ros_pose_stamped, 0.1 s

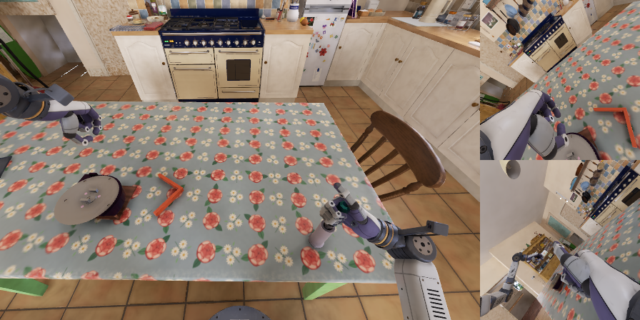R 327 -188 969, -27 96 12, 96 25 17, 0, tips 67 94 80, 22 38 67, 5 35 63, -11 33 61, -27 33 63. L 508 392 1051, 0 0 -100, -100 0 0, 4, tips 17 -33 106, 18 -61 108, 6 -43 74, -10 -40 66, -21 -39 59. Base. Camera 128 1 1371, 69 0 -73, 0 -100 0
right_pose: {position: {x: 0.3272, y: -0.1879, z: 0.9688}, orientation: {x: -0.357, y: -0.561, z: -0.500, w: 0.555}}
right_gripper: {position: 0.0000}
right_thumb: {thumb_x: 0.0669, thumb_y: 0.0939, thumb_z: 0.0795}
right_index: {index_x: 0.0220, index_y: 0.0376, index_z: 0.0665}
right_middle: {middle_x: 0.0055, middle_y: 0.0355, middle_z: 0.0634}
right_ring: {ring_x: -0.0112, ring_y: 0.0332, ring_z: 0.0614}
right_little: {little_x: -0.0269, little_y: 0.0331, little_z: 0.0628}
left_pose: {position: {x: 0.5078, y: 0.3919, z: 1.0506}, orientation: {x: -0.707, y: 0.707, z: 0.001, w: 0.002}}
left_gripper: {position: 0.0042}
left_thumb: {thumb_x: 0.0175, thumb_y: -0.0329, thumb_z: 0.1058}
left_index: {index_x: 0.0182, index_y: -0.0609, index_z: 0.1076}
left_middle: {middle_x: 0.0061, middle_y: -0.0432, middle_z: 0.0741}
left_ring: {ring_x: -0.0099, ring_y: -0.0405, ring_z: 0.0658}
left_little: {little_x: -0.0215, little_y: -0.0393, little_z: 0.0592}
base: {forward: 0.0000, left: 0.0000, turn_left: 0.000}

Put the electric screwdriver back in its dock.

right_pose: {position: {x: 0.3286, y: -0.1893, z: 0.9689}, orientation: {x: -0.357, y: -0.559, z: -0.500, w: 0.557}}
right_thumb: {thumb_x: 0.0640, thumb_y: 0.0954, thumb_z: 0.0798}
right_index: {index_x: 0.0220, index_y: 0.0393, index_z: 0.0621}
right_middle: {middle_x: 0.0053, middle_y: 0.0391, middle_z: 0.0582}
right_ring: {ring_x: -0.0121, ring_y: 0.0359, ring_z: 0.0571}
right_little: {little_x: -0.0279, little_y: 0.0350, little_z: 0.0607}
left_pose: {position: {x: 0.5090, y: 0.3909, z: 1.0505}, orientation: {x: -0.707, y: 0.707, z: 0.002, w: 0.002}}
left_gripper: {position: 0.0043}
left_thumb: {thumb_x: 0.0174, thumb_y: -0.0335, thumb_z: 0.1059}
left_index: {index_x: 0.0176, index_y: -0.0604, index_z: 0.1073}
left_middle: {middle_x: 0.0060, middle_y: -0.0433, middle_z: 0.0744}
left_ring: {ring_x: -0.0099, ring_y: -0.0405, ring_z: 0.0654}
left_little: {little_x: -0.0207, little_y: -0.0391, little_z: 0.0584}
base: {forward: 0.0000, left: -0.0002, turn_left: 0.000}
